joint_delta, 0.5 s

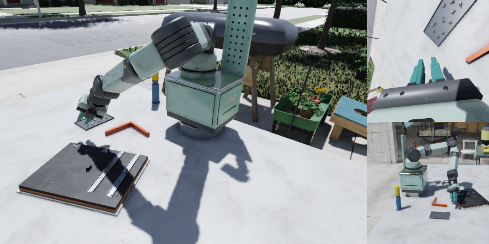R joints -30 80 -59 123 -56 -18 20, 379 -301 88, 10 -68 -73, -70 47 -53, 19. Camera 778 489 527, -70 -53 -48, -61 79 3

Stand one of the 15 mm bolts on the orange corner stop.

R741360777377494971249500
